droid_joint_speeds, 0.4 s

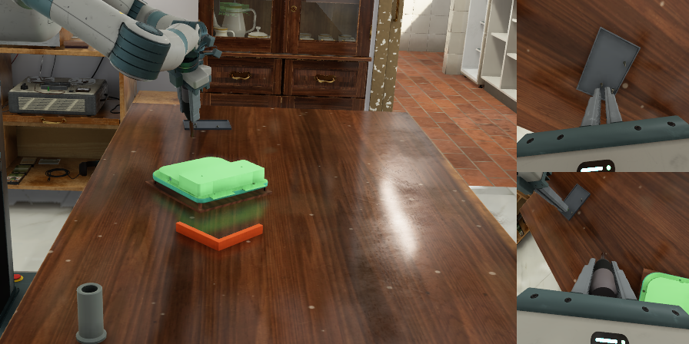R joints 66 40 -88 122 -112 59 43, 479 -32 137, 4 49 -87, 63 -69 -36, 35. L joints 39 53 -62 116 -122 89 95, 477 295 37, 0 -1 -100, 62 -78 1, 10. Torso joints 769. Base. Camera 544 -1973 654, 6 94 -33, 100 -5 4

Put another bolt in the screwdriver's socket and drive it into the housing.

[0.00, 0.00, 0.00, 0.00, 0.00, 0.00, 0.00, 0.80, -0.05, -0.01, -0.02, -0.06, -0.06, -0.07, -0.03, 0.92, 0.000, 0.000, 0.000, 0.000]
